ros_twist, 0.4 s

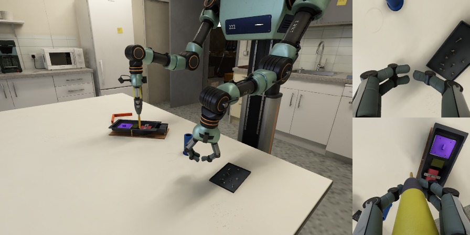R 559 -261 957, 0 0 -100, -50 -86 0, 28, tips 0 -23 146, 12 23 146, -12 22 146. L 542 141 839, 2 -18 -98, -63 76 -15, 5, tips 0 12 129, 12 -10 131, -12 -10 131. Base. Camera 983 548 1221, -59 -73 -35, -78 63 0

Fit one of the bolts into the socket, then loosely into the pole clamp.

right_twist: {linear: {x: 0.000, y: 0.000, z: 0.000}, angular: {x: 0.00, y: 0.00, z: 0.00}}
right_gripper: {position: 0.013}
right_thumb: {thumb_x: 0.000, thumb_y: 0.000, thumb_z: 0.000}
right_index: {index_x: 0.000, index_y: 0.000, index_z: 0.000}
right_middle: {middle_x: 0.000, middle_y: 0.000, middle_z: 0.000}
left_twist: {linear: {x: 0.000, y: 0.049, z: 0.019}, angular: {x: 0.28, y: -0.02, z: -0.60}}
left_gripper: {position: 0.005}
left_thumb: {thumb_x: 0.000, thumb_y: 0.000, thumb_z: 0.000}
left_index: {index_x: 0.000, index_y: 0.000, index_z: 0.000}
left_middle: {middle_x: 0.000, middle_y: 0.000, middle_z: 0.000}
cmd_vel: {linear: {x: 0.000, y: 0.000}, angular: {z: 0.000}}
